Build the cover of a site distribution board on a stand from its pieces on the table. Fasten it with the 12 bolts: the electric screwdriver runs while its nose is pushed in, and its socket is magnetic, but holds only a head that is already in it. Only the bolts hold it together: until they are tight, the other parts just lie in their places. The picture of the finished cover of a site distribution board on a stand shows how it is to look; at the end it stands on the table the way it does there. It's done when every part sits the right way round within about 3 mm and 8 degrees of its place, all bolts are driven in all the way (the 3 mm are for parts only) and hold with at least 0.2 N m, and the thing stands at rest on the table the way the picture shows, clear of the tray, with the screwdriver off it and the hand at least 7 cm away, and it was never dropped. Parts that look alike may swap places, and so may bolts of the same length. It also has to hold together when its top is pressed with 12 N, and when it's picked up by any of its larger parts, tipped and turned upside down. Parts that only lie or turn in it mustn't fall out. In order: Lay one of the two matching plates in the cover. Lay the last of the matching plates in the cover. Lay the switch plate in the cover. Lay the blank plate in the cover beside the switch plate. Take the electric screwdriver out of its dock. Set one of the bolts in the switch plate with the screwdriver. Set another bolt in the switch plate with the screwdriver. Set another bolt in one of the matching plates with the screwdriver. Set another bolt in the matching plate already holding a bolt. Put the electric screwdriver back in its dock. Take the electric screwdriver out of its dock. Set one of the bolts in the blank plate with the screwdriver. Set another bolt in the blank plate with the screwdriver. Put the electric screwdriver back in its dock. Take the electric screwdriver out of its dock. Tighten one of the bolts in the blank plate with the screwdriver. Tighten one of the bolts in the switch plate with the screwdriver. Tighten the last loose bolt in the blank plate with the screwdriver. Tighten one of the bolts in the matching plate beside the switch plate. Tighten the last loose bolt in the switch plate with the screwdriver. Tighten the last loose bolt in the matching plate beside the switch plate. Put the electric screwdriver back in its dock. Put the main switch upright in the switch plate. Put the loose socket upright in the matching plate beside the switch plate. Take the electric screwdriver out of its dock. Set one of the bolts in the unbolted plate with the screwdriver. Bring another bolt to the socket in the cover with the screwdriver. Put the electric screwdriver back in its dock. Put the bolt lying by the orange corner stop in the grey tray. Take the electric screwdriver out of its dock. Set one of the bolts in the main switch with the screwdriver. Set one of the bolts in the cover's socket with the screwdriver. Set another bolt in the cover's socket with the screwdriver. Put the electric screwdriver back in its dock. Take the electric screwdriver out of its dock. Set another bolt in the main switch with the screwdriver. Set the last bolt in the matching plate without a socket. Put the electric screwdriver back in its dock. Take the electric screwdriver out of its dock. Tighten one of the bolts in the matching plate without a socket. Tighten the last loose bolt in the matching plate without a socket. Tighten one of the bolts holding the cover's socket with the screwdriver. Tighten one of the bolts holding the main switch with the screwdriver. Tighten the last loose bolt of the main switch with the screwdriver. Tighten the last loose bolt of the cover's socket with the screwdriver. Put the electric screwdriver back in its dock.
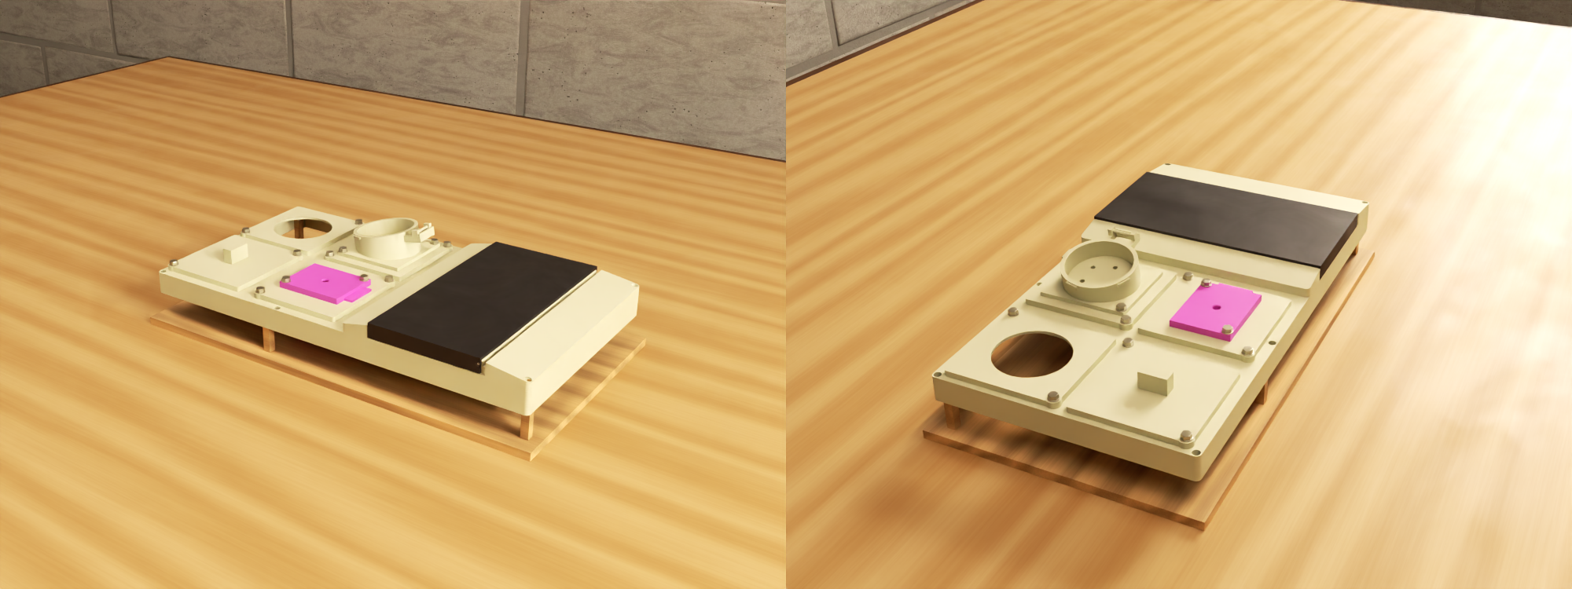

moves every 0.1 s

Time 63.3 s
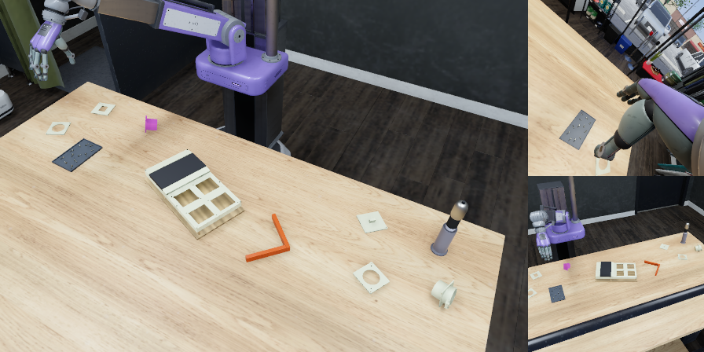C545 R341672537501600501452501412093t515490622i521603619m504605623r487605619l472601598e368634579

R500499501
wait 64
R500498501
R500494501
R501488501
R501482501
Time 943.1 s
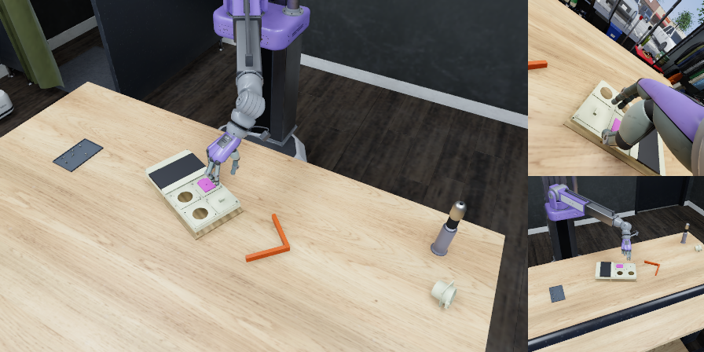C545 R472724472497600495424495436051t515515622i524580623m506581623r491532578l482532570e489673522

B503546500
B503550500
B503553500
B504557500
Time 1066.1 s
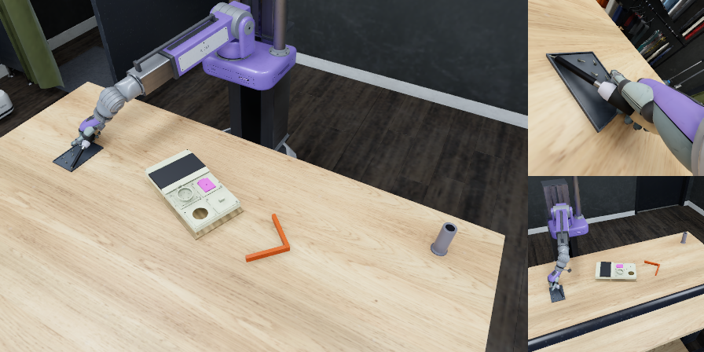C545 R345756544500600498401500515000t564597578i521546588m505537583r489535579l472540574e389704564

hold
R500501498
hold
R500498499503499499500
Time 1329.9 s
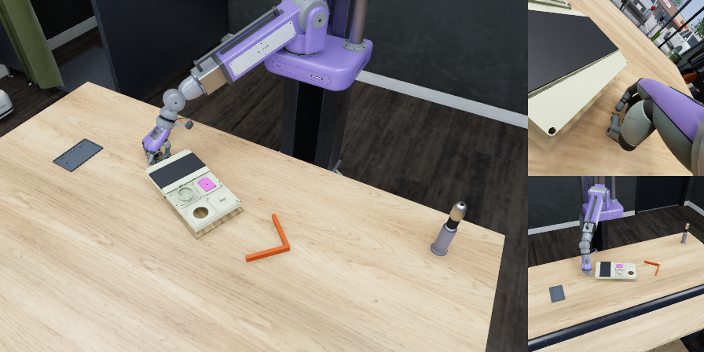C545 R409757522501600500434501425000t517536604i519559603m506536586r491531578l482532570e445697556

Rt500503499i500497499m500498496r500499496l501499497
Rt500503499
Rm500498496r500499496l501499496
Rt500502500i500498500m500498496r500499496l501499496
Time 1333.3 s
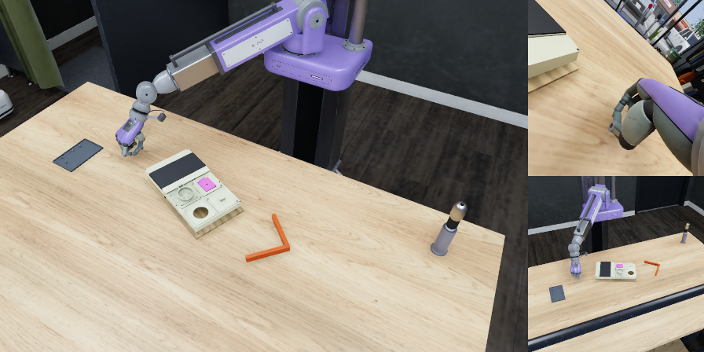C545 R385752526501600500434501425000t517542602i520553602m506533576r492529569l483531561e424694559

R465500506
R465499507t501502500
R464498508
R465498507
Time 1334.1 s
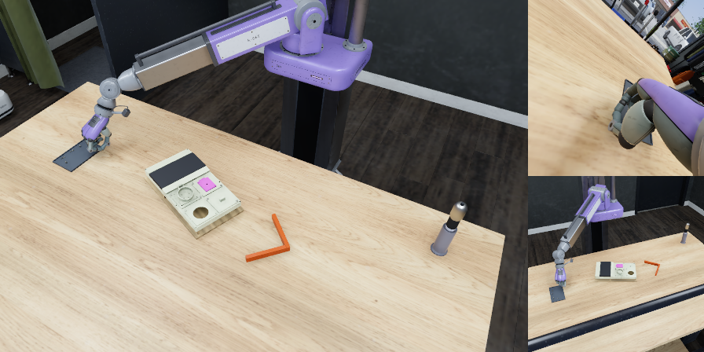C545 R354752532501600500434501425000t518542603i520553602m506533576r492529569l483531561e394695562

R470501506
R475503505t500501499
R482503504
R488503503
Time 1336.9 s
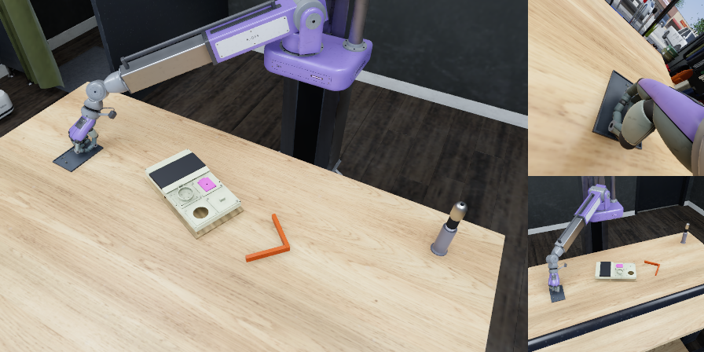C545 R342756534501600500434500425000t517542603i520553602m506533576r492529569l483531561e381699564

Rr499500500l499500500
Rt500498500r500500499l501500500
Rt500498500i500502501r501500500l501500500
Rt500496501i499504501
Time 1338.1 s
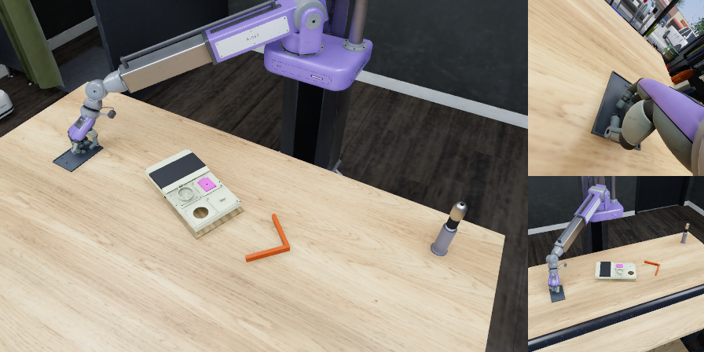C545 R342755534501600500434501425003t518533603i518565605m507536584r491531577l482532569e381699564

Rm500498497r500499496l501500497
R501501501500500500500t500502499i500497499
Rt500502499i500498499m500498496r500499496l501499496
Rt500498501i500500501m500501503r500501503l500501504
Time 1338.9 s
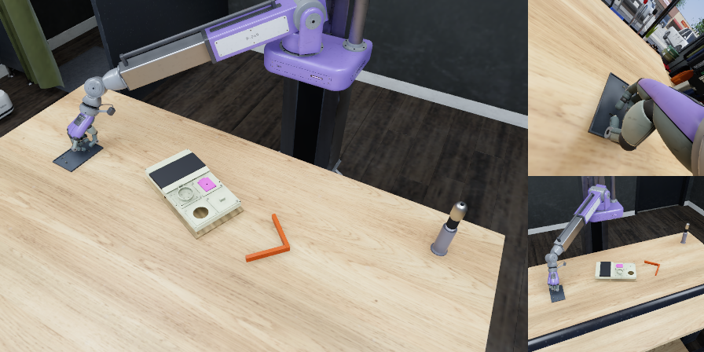C545 R342752535501600500434501425002t517532604i519563605m507536586r492531578l482532570e381696565

R498472504t500501500
R498471506
R499476506
R499482504
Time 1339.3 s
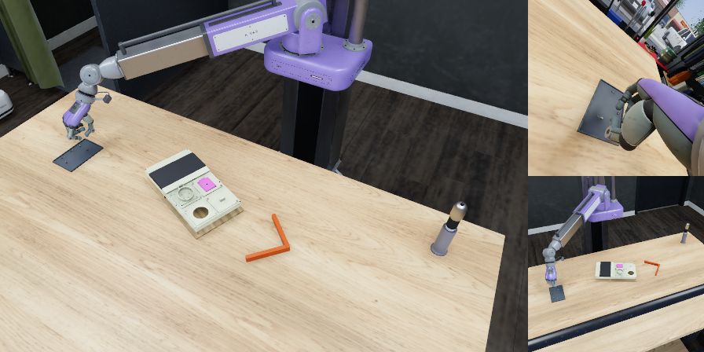C545 R341741537501600500434500425001t517533604i519563605m507536586r492531578l482532570e380687567

R500490502
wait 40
Rt501500500
Rt512506503i500505502m499504505r499501502l500500501
Rt534520501i501512504m498512514r498507510l499501503
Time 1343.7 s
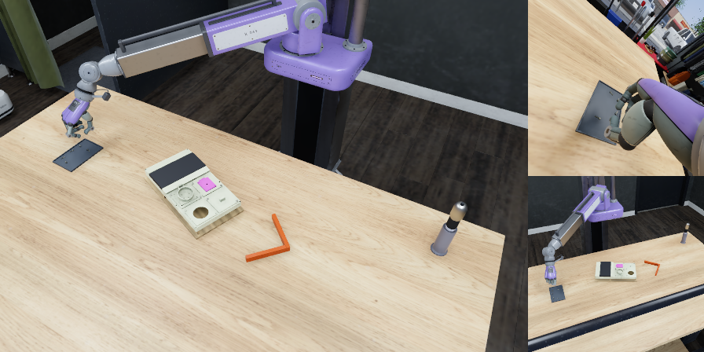C545 R341740537501600500434501425001t521534605i519564605m506537588r491531578l482532570e380685567

Rt544536491i502517504m498536526r496525525l493513517
Rt535547478i503515503m500547523r496542528l488529523
Rt514544473i502512500m501537514r497541520l485535519
Rt502528480i502509500m499521503l491524508
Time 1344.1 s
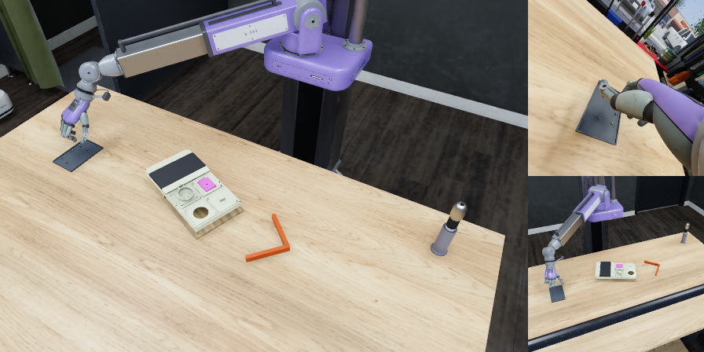C545 R341740537501600500434501425000t569582589i522583610m505582616r487570609l469558594e380685567

Rt495514491i502506500m499510501r500512502l498516502
Rm499506500r500509500l498508501
Rt497501501l499506501
R501495501t499501500
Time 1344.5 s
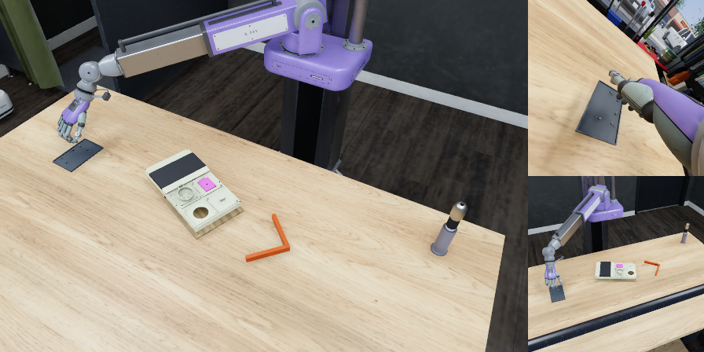C545 R341740537501600500434501425000t565595580i524589610m505592616r487586611l467575596e380685567

R502489500m500501500l500501500
R503480499
R504471498
R505461499
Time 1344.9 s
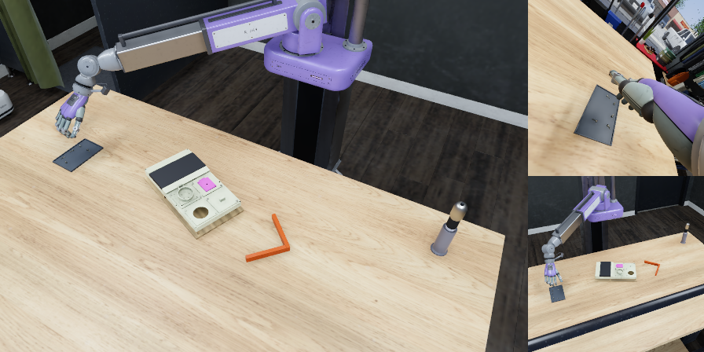C545 R342732537501600500434501425000t564596580i524589610m505593616r487587610l467576596e381678567

R506453498
R506449498
R506446499
R506446499
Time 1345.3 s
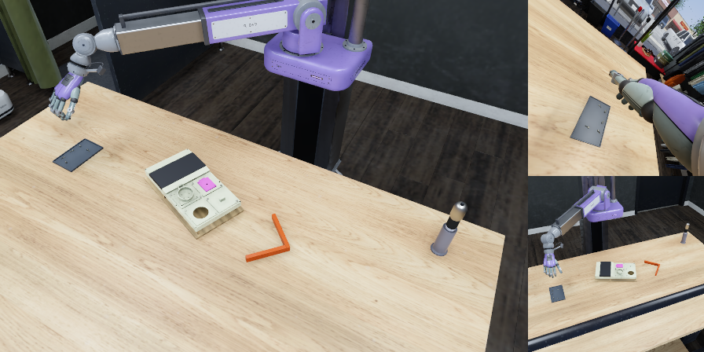C545 R344711536501600500434500425000t564596580i524589610m505593616r487587610l467576596e383660566

R506446499
R507449498
R508451496
R510457490501499500500
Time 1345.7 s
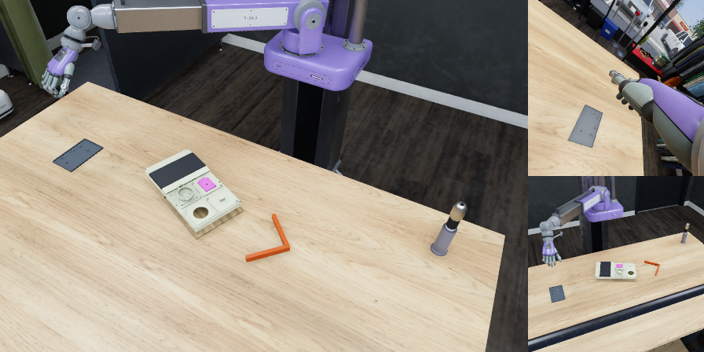C545 R346689535501600500434500425000t564596580i524589610m505593616r487587610l467576596e386642565

R512464484502498501500
R516475475502496502500
R519484468503495502500
R523492459504494502500
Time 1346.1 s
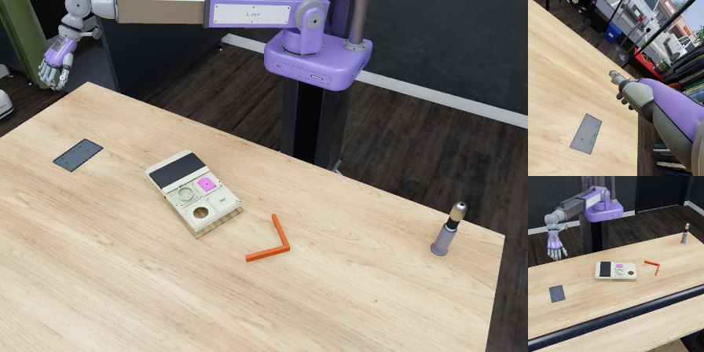C545 R352678525499600503438502421000t564596580i524589610m505593616r487587610l467576596e391631556

R525498455504494503500
R527500454504493504500
R528499456504493504500
R530498457504493504500
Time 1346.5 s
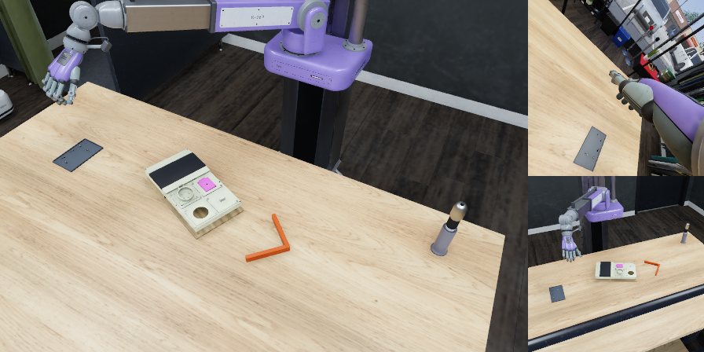C545 R363678506493599510446504416000t564596580i524589610m505593616r487587610l467576596e401631538

R532497457504493504500
R534498458503493504500
R535499458503492504500
R535499460503492504500
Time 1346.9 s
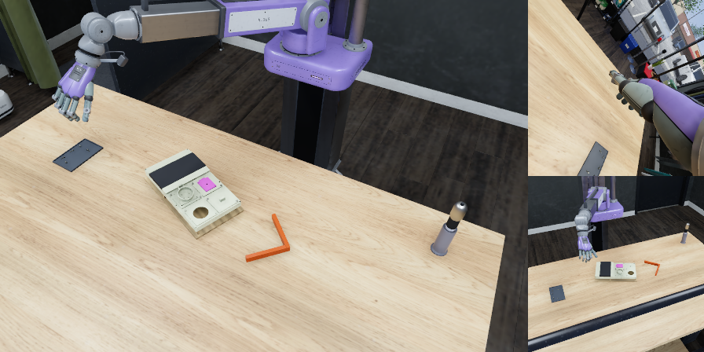C545 R377677488485598514455506411000t564596580i524589610m505593616r487587610l467576596e414630522

R535499461503493504500
R537499463503493504500
R539499464503492505500
R540499465502492505500
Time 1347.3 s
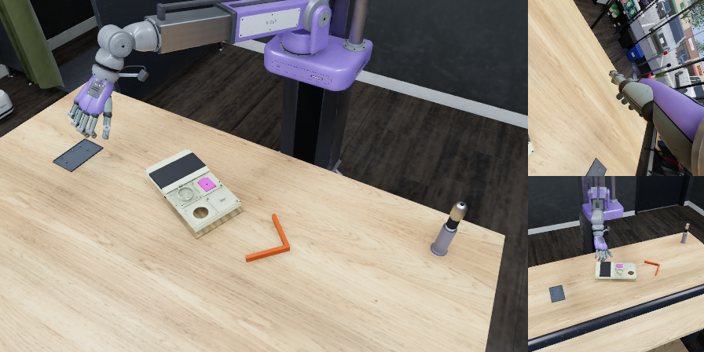C545 R392677471477596517464508407000t564596580i524589610m505593616r487587610l467576596e429630507

R541499465502492505500
R541500467502492505500
R542501469502492505500
R543501470502492505500
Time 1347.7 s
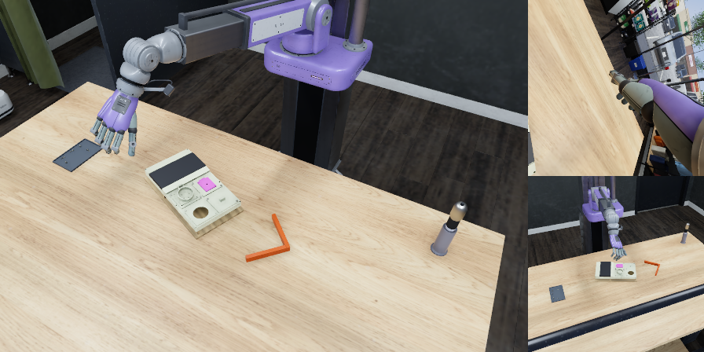C545 R409678457468593517475509404000t564596580i524589610m505593616r487587610l467576596e445631495

R545500470502492505500
R546499471501491505500
R547498473501491505500
R546499475501492506500
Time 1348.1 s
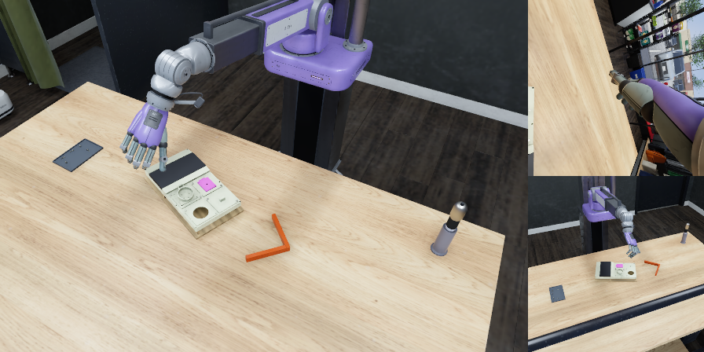C545 R428678444458590515486510401000t564596580i524589610m505593616r487587610l467576596e463632486

R546500475500492506500
R546500476500491505500
R547500477501491505500
R548499480500491505500
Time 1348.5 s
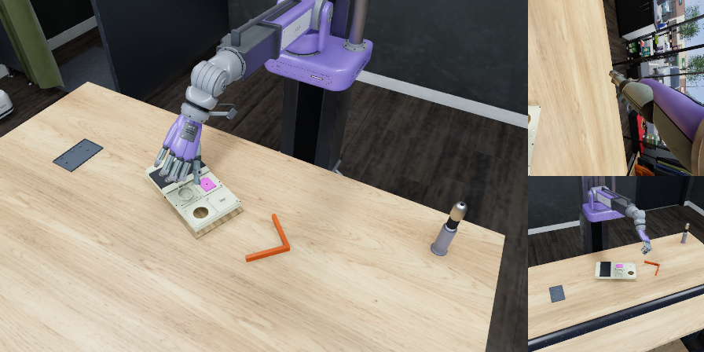C545 R448678433449585511498511401000t564596580i524589610m505593616r487587610l467576596e481634478

R550499482500491505500
R550499484500491506500
R549499485499492506500
R549499487499492505500
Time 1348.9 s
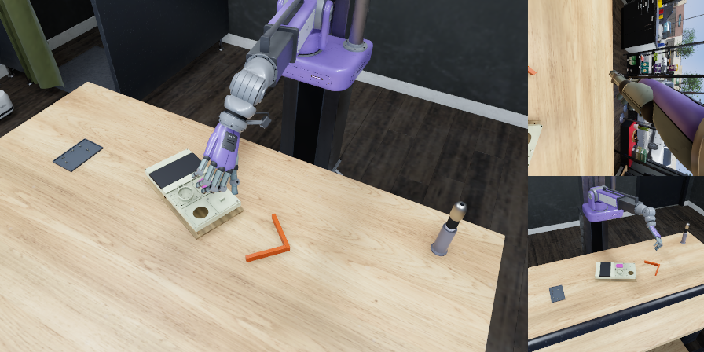C545 R469678425440580503509511401000t564596580i524589610m505593616r487587610l467576596e500636475

R548500488499491505500
R548500489499491505500
R550500490499491505500
R550499492499491505500
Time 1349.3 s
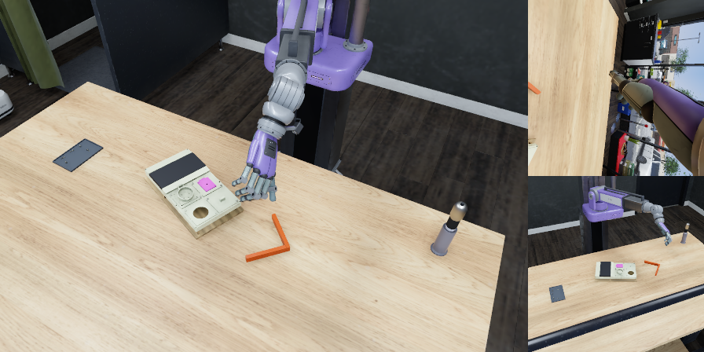C545 R490678419434575494521511403000t564596580i524589610m505593616r487587610l467576596e518638473

R551499494499491505500
R551499496498490505500
R551500497498490505500
R551499500498491505500
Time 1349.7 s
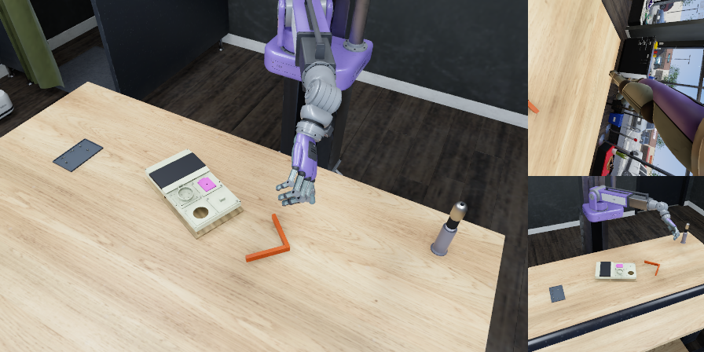C545 R512678416430569483534512407000t564596580i524589610m505593616r487587610l467576596e535640475

R552498502498491504500
R551498503498491504500
R550498503498490505500
R550499504498490505500
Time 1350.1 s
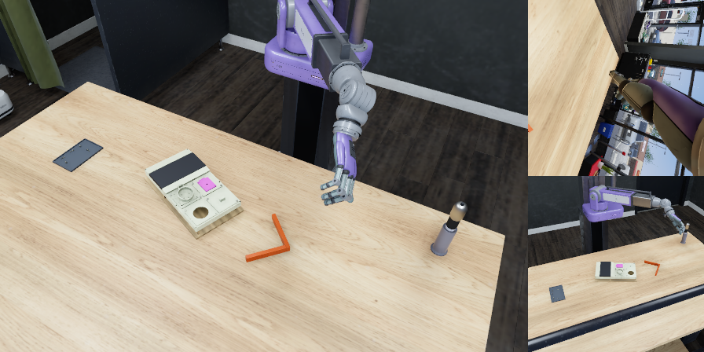C545 R534677416428563472545512412000t564596580i524589610m505593616r487587610l467576596e552642479

R551500506497490504500
R551501508497491504500
R551501510497491504500
R550500511497490504500
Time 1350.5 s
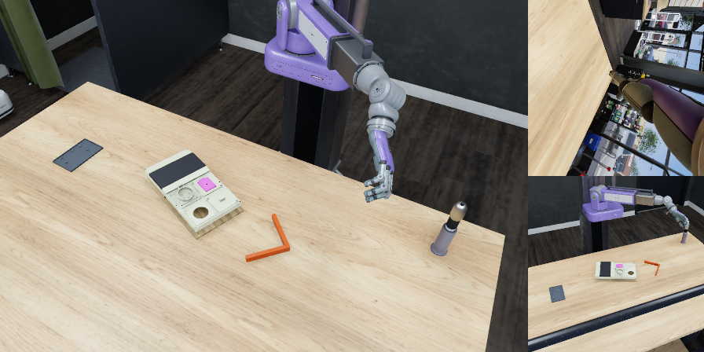C545 R557678418428557459556512418000t564596580i524589610m505593616r487587610l467576596e568645485

R550499512497490504500
R550499514497490504500
R549500515497491504500
R548500516497491504500
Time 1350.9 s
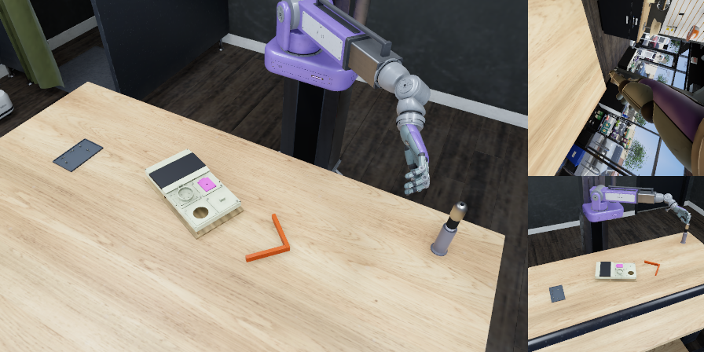C545 R578677423431550447566513426000t564596580i524589610m505593616r487587610l467576596e583647493

R547500517497490504500
R548501519497490503500
R547501520497490503500
R546500521496490503500
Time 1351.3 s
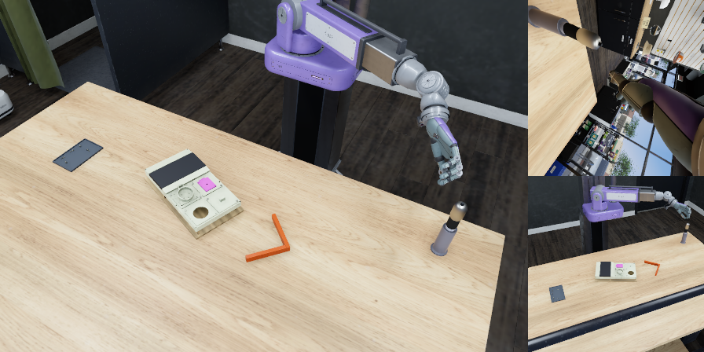C545 R599678430437543435575513436000t564596580i524589610m505593616r487587610l467576596e596650501

R545499523496490503500
R544500525496490503500
R543501525497490503500
R543504521497491503500
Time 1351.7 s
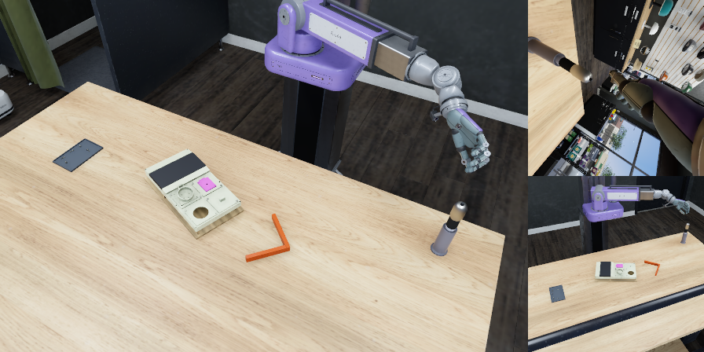C545 R619678440446536424583514447000t564596580i524589610m505593616r487587610l467576596e607653512

R541506516497493502500
R535507511498495501500
R527507506499496501500
R518507502
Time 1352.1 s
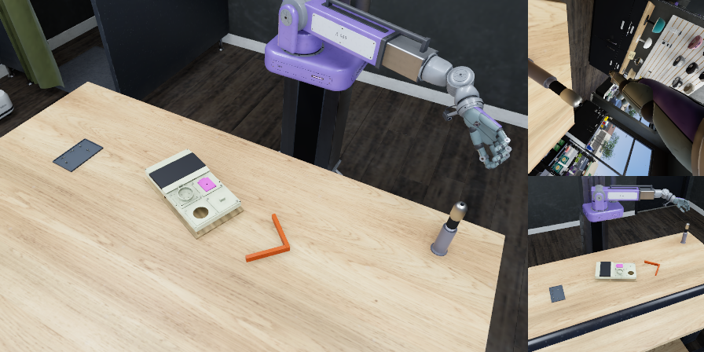C545 R635681445451532419587515453000t564596580i524589610m505593616r487587610l467576596e618657516

R511506500
R505503499
hold
hold
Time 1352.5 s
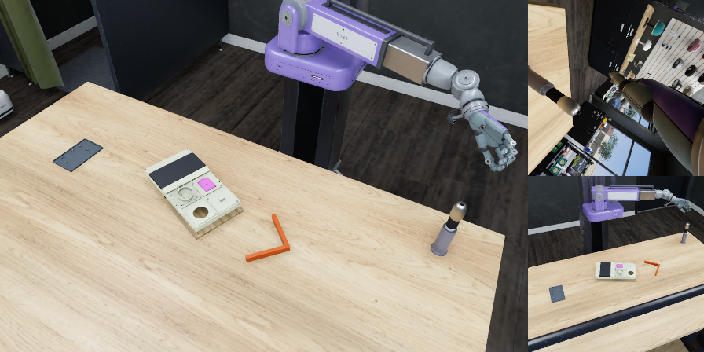C545 R638683445451532419587515454000t564596580i524589610m505593616r487587610l467576596e620658515

hold
hold
R499501500
R499506500
R499513500
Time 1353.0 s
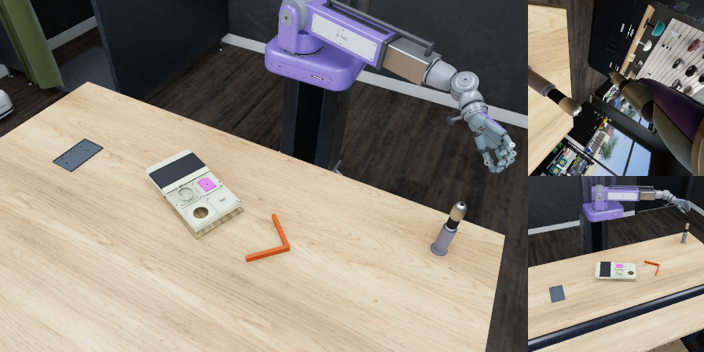C545 R638685444451532419587515454000t564596580i524589610m505593616r487587610l467576596e620659515

R499519501e501522500
R499524501e501528500
R499528500e501532500
R499530500e501535499
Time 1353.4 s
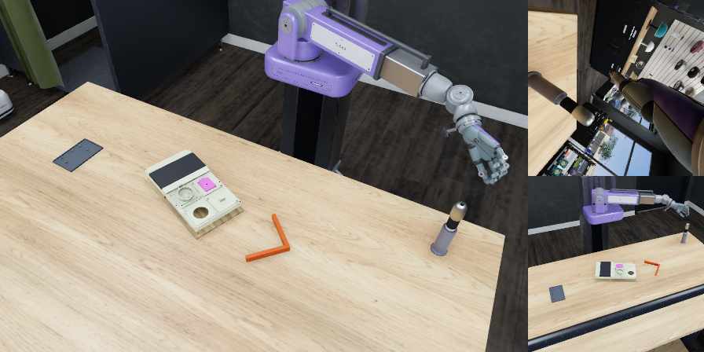C545 R638696444451532419587515454000t564596580i524589610m505593616r487587610l467576596e620669515

R499533500e501538499
R499534501e501539500
R499533501e501539500
R499530501e501537500
